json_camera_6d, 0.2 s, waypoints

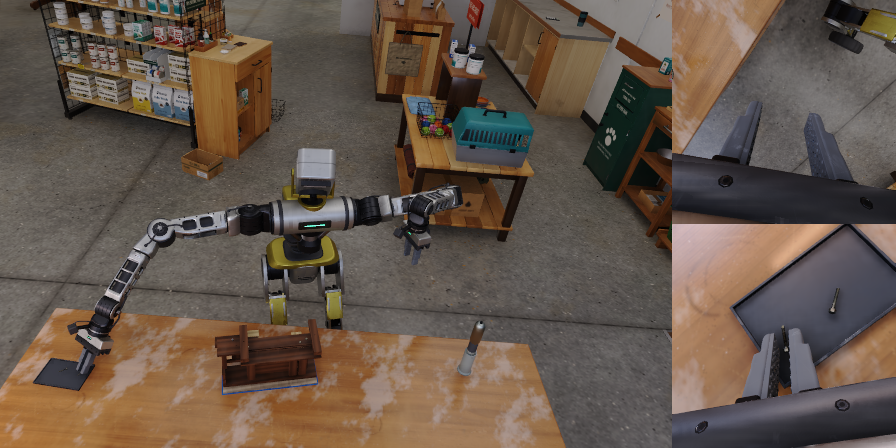R -798 455 1538, -39 92 2, -84 -37 40, 11. L 256 112 1664, -7 81 59, -39 -56 73, 41. Base. Camera 1346, 8 -81 -58
{"right": {"position": [-0.798, 0.455, 1.538], "rotation": [-0.377, -0.136, -0.916, -0.839, -0.368, 0.400], "gripper": 0.011}, "left": {"position": [0.256, 0.112, 1.664], "rotation": [-0.918, 0.178, -0.355, -0.390, -0.563, 0.729], "gripper": 0.041}, "base": [0.000, 0.000, 0.000]}

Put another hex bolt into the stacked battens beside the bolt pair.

{"right": {"position": [-0.799, 0.457, 1.540], "rotation": [-0.377, -0.133, -0.916, -0.840, -0.368, 0.399], "gripper": 0.011}, "left": {"position": [0.255, 0.112, 1.663], "rotation": [-0.918, 0.178, -0.354, -0.390, -0.563, 0.728], "gripper": 0.041}, "base": [0.000, 0.000, 0.000]}
